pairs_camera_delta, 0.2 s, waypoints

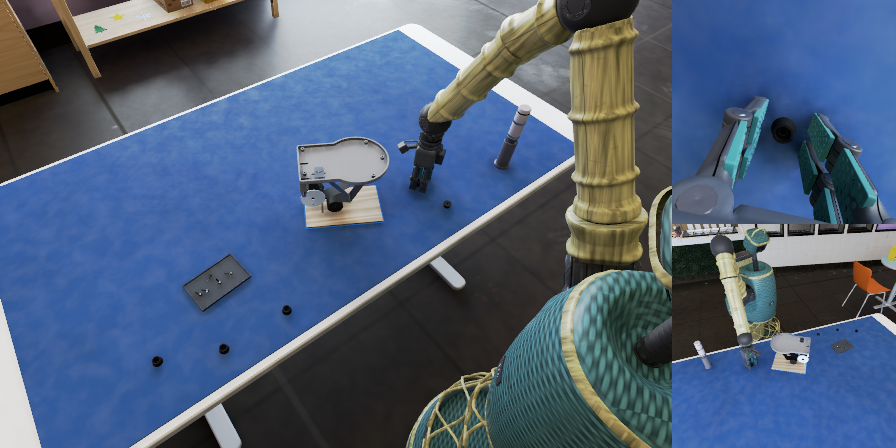R 258 -134 1320, -1 62 79, 39 -72 57, 42. Base. Camera 981, 0 -61 -79

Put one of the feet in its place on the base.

position x=+0 y=+1 z=+0 rotation rx=+0.5 ry=+0.0 rz=+0.0 grip=-31
